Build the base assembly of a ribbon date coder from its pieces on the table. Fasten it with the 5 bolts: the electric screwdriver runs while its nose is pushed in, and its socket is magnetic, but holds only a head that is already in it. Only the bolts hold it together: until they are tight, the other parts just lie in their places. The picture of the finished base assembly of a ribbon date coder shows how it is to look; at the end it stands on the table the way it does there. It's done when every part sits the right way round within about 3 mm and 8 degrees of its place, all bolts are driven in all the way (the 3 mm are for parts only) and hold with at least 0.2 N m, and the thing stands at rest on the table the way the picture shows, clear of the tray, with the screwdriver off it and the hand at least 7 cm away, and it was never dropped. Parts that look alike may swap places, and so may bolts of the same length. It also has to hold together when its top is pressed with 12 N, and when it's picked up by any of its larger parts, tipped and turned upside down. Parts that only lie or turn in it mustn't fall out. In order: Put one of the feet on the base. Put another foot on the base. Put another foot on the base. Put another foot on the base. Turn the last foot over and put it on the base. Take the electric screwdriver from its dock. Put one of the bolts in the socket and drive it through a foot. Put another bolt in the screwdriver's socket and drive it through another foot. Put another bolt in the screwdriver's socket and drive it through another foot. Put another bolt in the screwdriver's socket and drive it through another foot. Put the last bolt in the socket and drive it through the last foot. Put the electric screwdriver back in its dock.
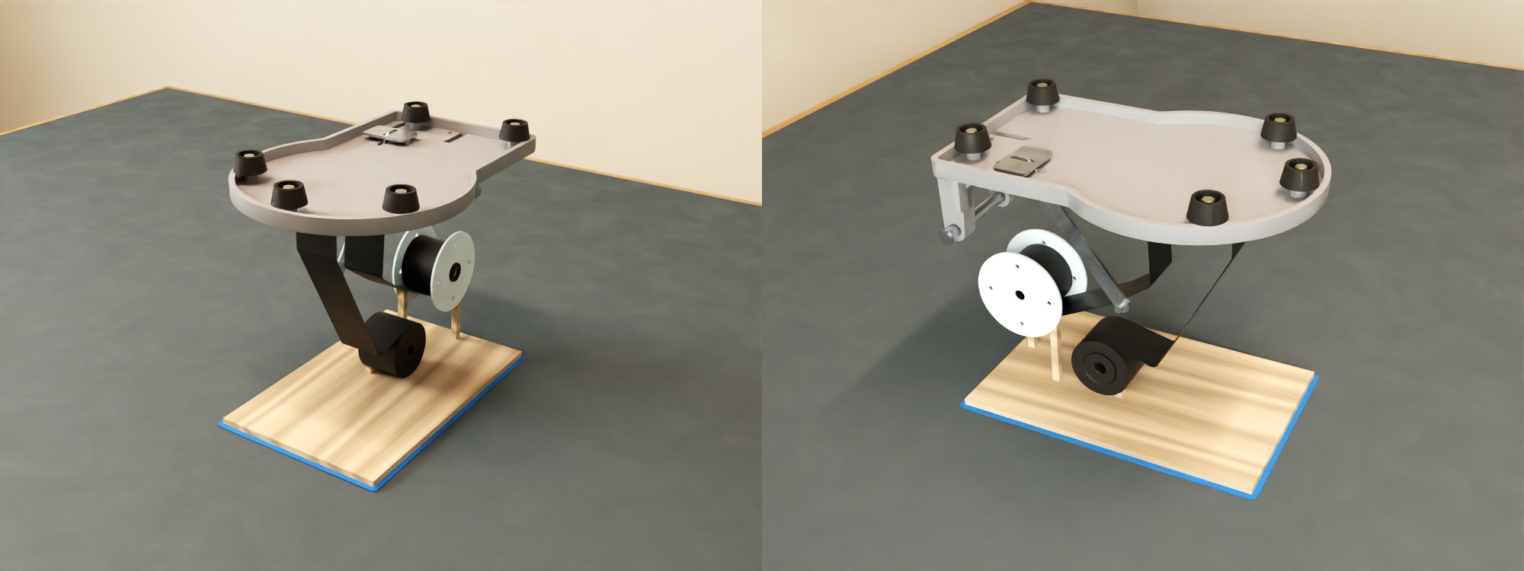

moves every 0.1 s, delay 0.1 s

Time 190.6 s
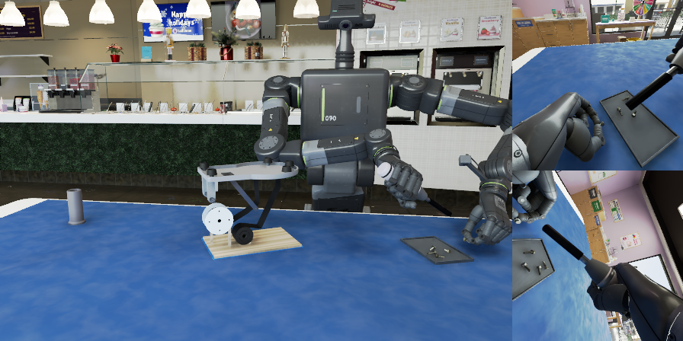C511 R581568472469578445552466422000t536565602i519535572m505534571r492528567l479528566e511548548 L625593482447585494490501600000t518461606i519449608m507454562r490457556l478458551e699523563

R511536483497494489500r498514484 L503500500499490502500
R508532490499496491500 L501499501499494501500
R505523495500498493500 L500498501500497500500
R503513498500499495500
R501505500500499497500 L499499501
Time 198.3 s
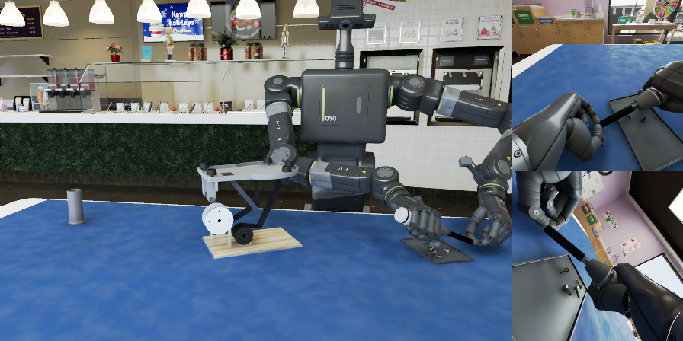C511 R593588466488580442551455427000t536565602i520535572m505534571r491529567l479528567e521557554 L627594481447583487477501597000t517461606i519448608m507454562r490457556l478458551e700526566

Rl499513479e545542548
Lt502490495
hold
hold
hold
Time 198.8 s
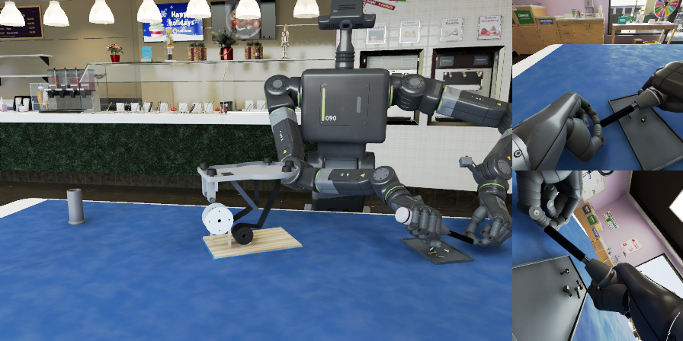C511 R594588466488581442551455427000t536565602i520535572m505534571r491529567l479528566e530567566 L628594481447583486477501597000t517461606i519448608m507454562r490457556l478458551e700526566

Rm501508484
hold
R504499504
hold
hold
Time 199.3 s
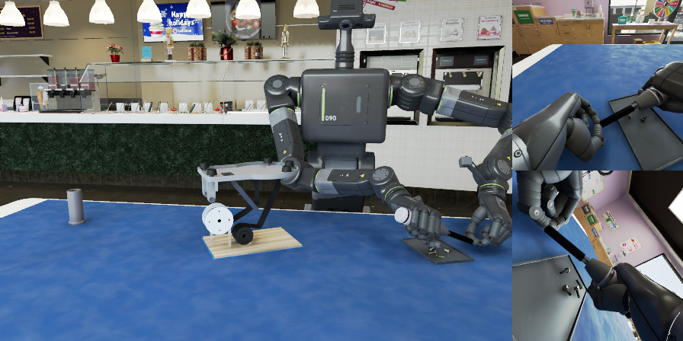C511 R593588466488580442551455427000t536565602i520535572m506534571r491529567l479528566e530567566 L628594481447583487477501597000t517462606i519448608m507454562r490457556l478458551e700526566

R503498503m500508484
R502497503e501498497
R500497502 L493497501t501494497i502508494
Re498495494 Lt500499500i500502499
R501497502 Lt500501500i500499500
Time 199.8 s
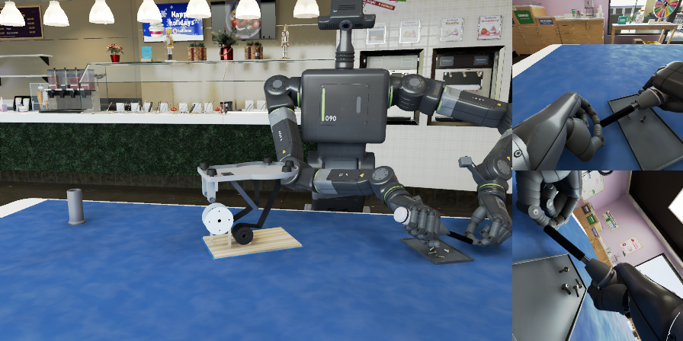C511 R593588466487580442551455427000t536565602i520535572m506534571r491529567l479528566e529567565 L627594481446583487477501597000t517462606i519448608m507454562r490457556l478458551e700526566

Re498494493 Lt500502500i500499500
R500496502 Lt500503500i500498500
R495494501e492495493 Lt500503500i500498500
R490492501e488495493 Lt500505500i499493499m500501503r500502502l501501502
R487491499e486494492 Lt500503500i499493499m500501506r500501503l500501503
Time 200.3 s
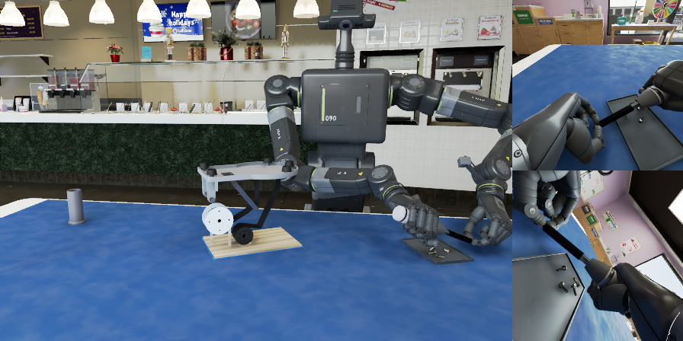C511 R591587466487580442551455427000t536565602i520535572m506534571r491529567l479528566e526565563 L626593481446583486478501597000t517465606i519445609m507454563r490457556l478458551e700526565

R488492499 Lt501500500i499495499r500502507l501502506
R493495500 Lt500499500i500499500m500500506r500500505l500500504
R497497501m499508484 Lt500499500i500501500m499500505r500501503l501500502
Lm500501504r500500502l500500502
Lm500501503r500500502
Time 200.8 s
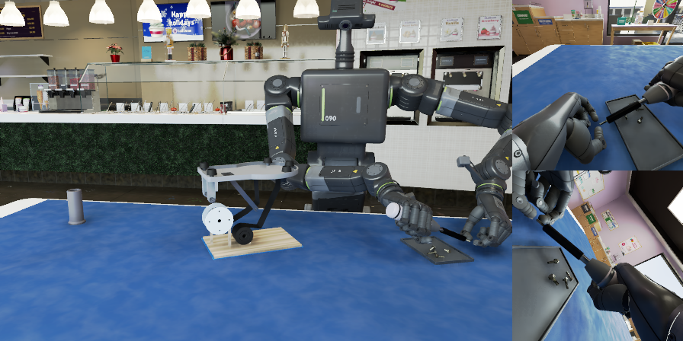C511 R588585465486580442551455427000t536565602i520535572m505534571r491529567l479528566e521564561 L626593481446583486478501597003t517466606i518440608m506456572r490459563l478460556e700527565

Lm500500502r500500502
Ll501500502
Lr500501501
Rm500508484 Lr500501501
Ll500501501
hold
Rl498512479
hold
hold
hold
hold
hold
Rl499513479
hold
hold
hold
hold
hold
hold
Rr499514486
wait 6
Rr498515487
Rm500508484
Rt499509495
Rl498512479
hold
hold
hold
hold
hold
Rt497509494
hold
Rl499513479
hold
hold
hold
hold
Re499497497
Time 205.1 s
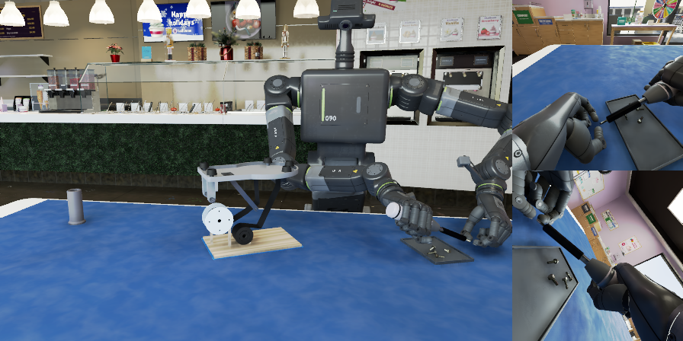C511 R588585465486580442551455427000t536565602i520536572m506534571r491529567l479528566e521564561 L626593481446583486478501597003t517466606i518440608m506456574r490460566l479461560e700527565

R497493501500500500500e493493493 L499498501500502499500
R492487502500499501500t497509494e486489490 L499497501501505499500
R485476503498498504500r497515487 L498496500501509498500
R479468504497496507500e472488490 L497495500500512497500
R474461505495495509500 L496496500500515496500
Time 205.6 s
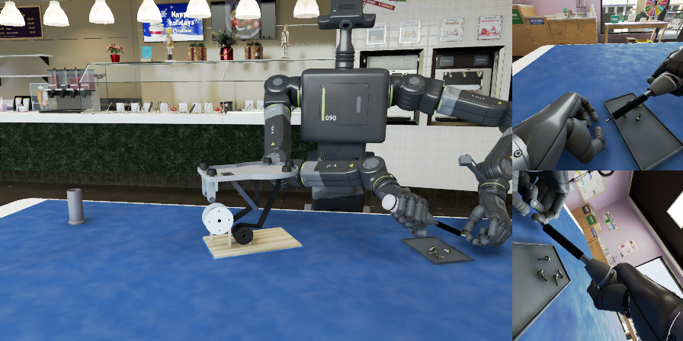C511 R584579466484578439554456429000t536565602i520536572m506534571r491529567l479528566e516561558 L626593481447584492486501599003t517466606i518440608m506456574r490460566l479461560e700525564

R470459506495494511500 L496496500500515496500
R468458507494494512500e462480493 L495496499499515496500
R467459508494494511500r498515487 L494496500499515496500
R466459509494494511500e464482499 L493496500499516496500
R466458509495494512500 L492497500500516496500
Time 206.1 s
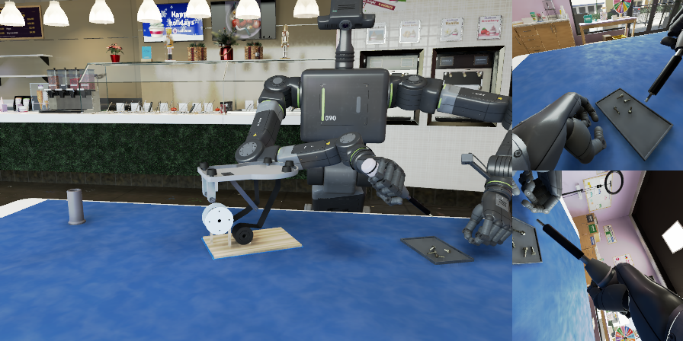C511 R569560468478567429569460440000t536565602i520536572m506534571r491529567l479528566e498553555 L624592481452588504512501599003t517466606i518440608m506456574r490460566l479461560e698520559

R466458509494494512500l498512480 L490497500499519495500
R466458510494494512500t498509494 L489496500498522494500
R466459511494494512500 L486495499498527493500e486504481
R467458511494494512500r499515487 L484495499498531492500
R467459511494494513500 L481494498497535492500
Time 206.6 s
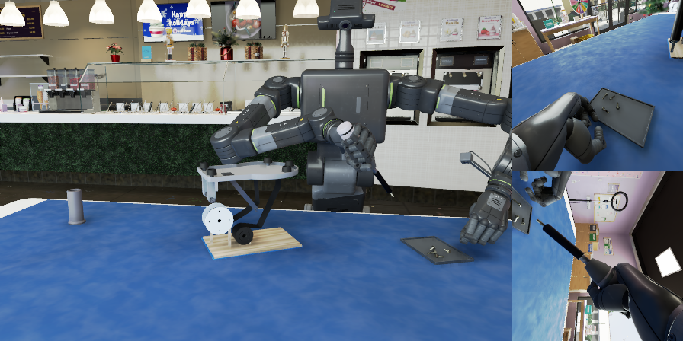C511 R553540472473553420583470453000t536565602i520536572m506534571r491529567l479528566e479542556 L620591482466592519547499588003t517466606i518440608m506456574r490460566l479461560e694522553

R467459512494493513500e464463512 L480495498496538492500
R466459513494493513500 L479495498495540494500
R465461514494493513500 L479495498494541496500
R465461515493492514500 L479497498493542498500
R466461516493492515500 L479497498493541500500
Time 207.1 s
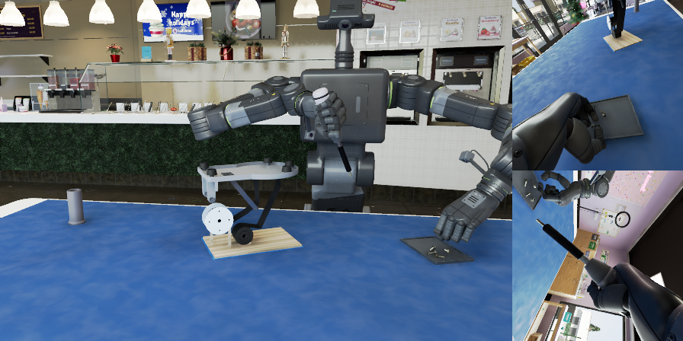C511 R537520478473536411593485466000t536565602i520536572m506534571r492529567l479528566e461526562 L612590481491596526592497540003t517466606i518440608m506456574r490460566l479461560e679526538

R466462517493492515500 L481498499493541501500e458502475
R466464517493491516500 L483499500492541502500
R468471517493491516500l499513479 L486501500493538503500
R473480516493492515500 L489503501494533503500
R482493512495494510500 L494504501495524502500
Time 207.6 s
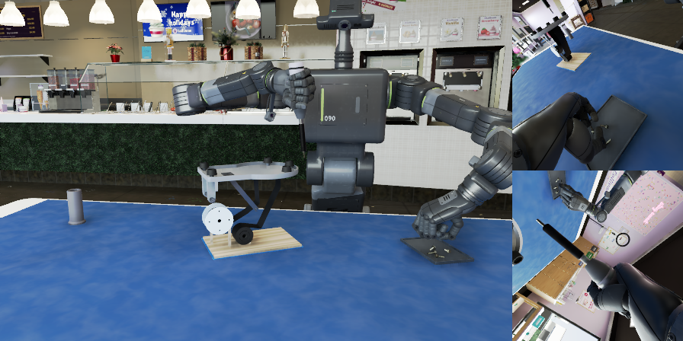C511 R521503485480517403598508481000t536565602i520536572m506534571r492529567l479528566e446509578 L605591480503599516597501474003t517466606i518440608m506456574r490460566l479461560e660527527

R491502507497497505500r498515487 L498503501496516501500
R497505504500499502500 L501502500498508501500
hold
R501499501 L501499501
L500498502500500500500
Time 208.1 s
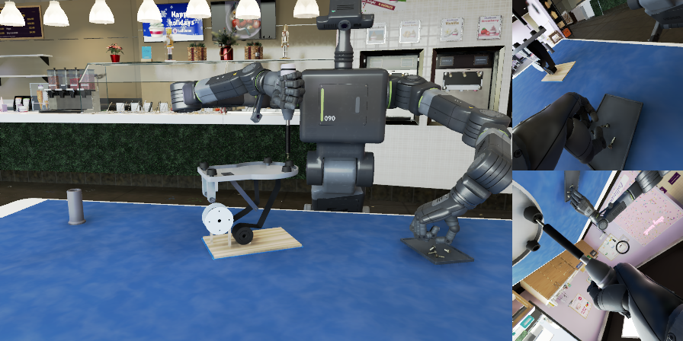C511 R517504488483511402598514485000t536565602i520536572m506534571r491529567l479528566e442507586 L604592479504599511589501455003t517466606i518440608m506456574r490460566l479461560e653528524

hold
Rt497508495r497514487
hold
Rl498512480
hold
hold
hold
hold
Rr499515487
hold
hold
hold
Rt498508495
Rl499513480
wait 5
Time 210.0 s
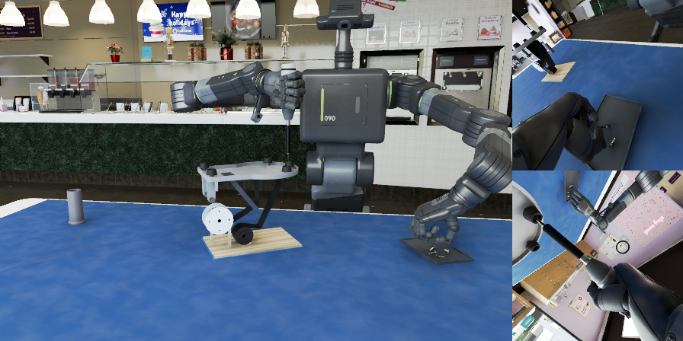C511 R517504488483511402598514485000t536565602i520536572m506534571r491529567l479528566e442507586 L604592479504599511589501455003t517466606i518440608m506456574r490460566l479461560e653528524

hold
hold
hold
Rr498515487
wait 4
Ri502509482
hold
R502500501l498512480
R503501500r497515487e501498498
R503502500
R502501501
R502502501 L501500501
R501501501
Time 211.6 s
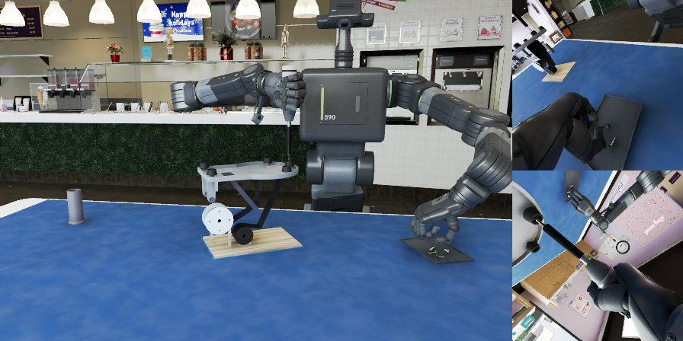C511 R518505487483511402598514485000t536565602i520536572m506534571r491529567l479528566e443507586 L604592479504599511589501455003t517466606i518440608m506456574r490460566l479461560e653528524

R501501501
Rr498515487
R501500502
R501500501m499509485
R501501501
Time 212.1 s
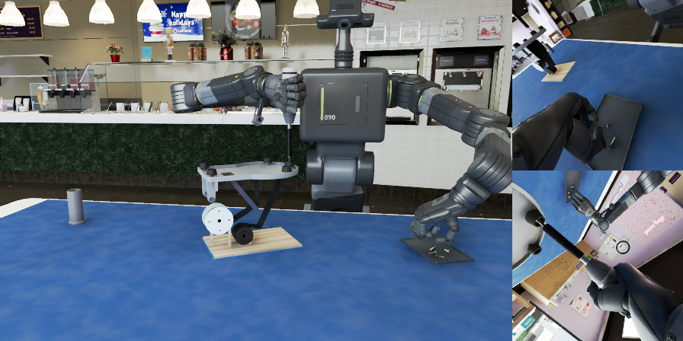C511 R518506487483511402598514485000t536565602i520536572m506534571r491529567l479528566e443508585 L604592479504599511589501455003t517466606i518440608m506456574r490460566l479461560e653528524

R501501501
R500501501r499515487
R500501502
R501501502
R501501502
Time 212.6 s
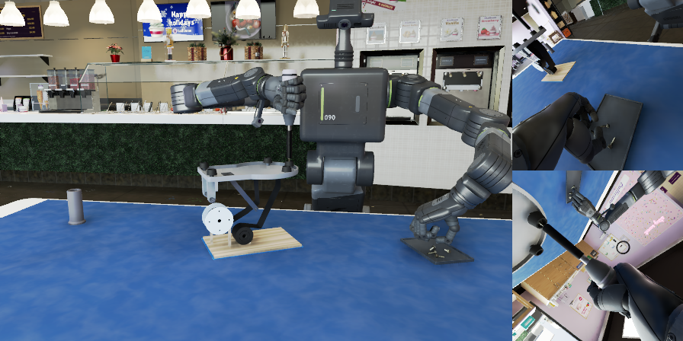C511 R518507487483511402598514485000t536565602i520536572m505534571r491529567l479528566e443508586 L604592479504599511589501455003t517466606i518440608m506456574r490460566l479461560e653528524

R501500501l499513479
R501500501
R501501501m500508484
R501501501
hold
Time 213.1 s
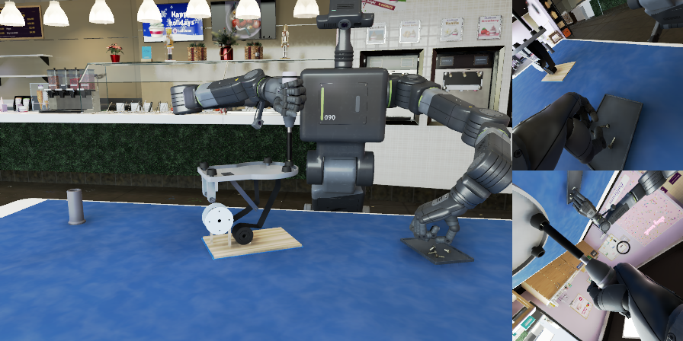C511 R518509487483511402598514485000t536565602i520536572m505534571r492529567l479528566e443509586 L604592479504599511589501455003t517466606i518440608m506456574r490460566l479461560e653528524

R501498501
hold
hold
hold
Rr498515487
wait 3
